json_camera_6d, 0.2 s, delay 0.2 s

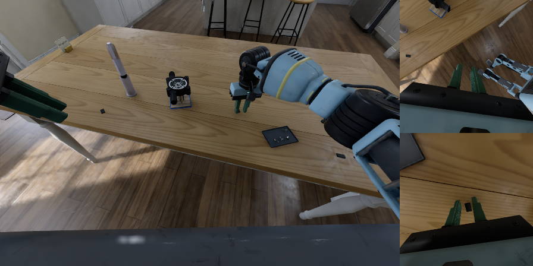R 172 -99 635, 1 62 79, -99 12 -8, 26. L -261 -41 274, 36 35 86, 52 69 -50, 20. Base. Head -1 54. Camera 1246, 0 -59 -81
{"right": {"position": [0.172, -0.099, 0.635], "rotation": [0.142, 0.777, -0.614, -0.990, 0.116, -0.081], "gripper": 0.026}, "left": {"position": [-0.261, -0.041, 0.274], "rotation": [0.777, -0.626, -0.069, 0.515, 0.694, -0.502], "gripper": 0.020}, "base": [0.000, 0.000, 0.000], "head": [-0.018, 0.943]}

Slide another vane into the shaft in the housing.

{"right": {"position": [0.172, -0.099, 0.637], "rotation": [0.140, 0.777, -0.614, -0.990, 0.115, -0.081], "gripper": 0.026}, "left": {"position": [-0.261, -0.041, 0.274], "rotation": [0.777, -0.626, -0.069, 0.515, 0.694, -0.503], "gripper": 0.020}, "base": [0.000, 0.000, 0.000], "head": [-0.018, 0.943]}
